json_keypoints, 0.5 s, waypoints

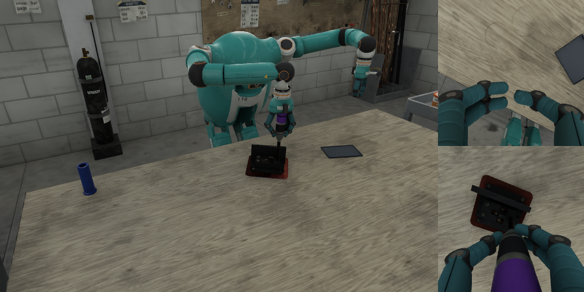R 556 -108 163, -6 3 -100, 20 98 2, 19, tips 0 -19 145, 12 13 145, -12 20 145. L 435 405 183, 0 0 -100, 49 -87 0, 7, tips 0 13 130, 12 -11 131, -12 -12 131. Base. Camera 1411 -722 664, -81 35 -47, 41 91 -3
{"right": {"points": [563.4, -112.0, 282.5, 552.1, -127.5, 162.4, 560.1, -89.3, 163.1], "thumb": [0.0, -19.3, 144.8], "index": [11.5, 13.3, 145.3], "middle": [-11.5, 20.4, 145.3]}, "left": {"points": [435.2, 405.9, 303.5, 441.5, 393.8, 183.5, 428.2, 417.2, 183.5], "thumb": [0.0, 12.6, 129.5], "index": [11.5, -11.4, 131.0], "middle": [-11.5, -11.5, 130.9]}, "base": [0.0, 0.0, 0.000]}

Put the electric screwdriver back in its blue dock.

{"right": {"points": [552.9, -137.3, 325.7, 543.8, -145.8, 205.7, 548.9, -121.8, 206.2], "thumb": [0.0, 7.9, 131.6], "index": [11.5, -0.5, 139.5], "middle": [-11.5, -8.2, 130.9]}, "left": {"points": [436.1, 405.9, 303.3, 442.4, 393.6, 183.3, 428.9, 417.3, 183.3], "thumb": [0.0, 12.2, 129.7], "index": [11.5, -11.5, 131.0], "middle": [-11.5, -11.6, 131.0]}}
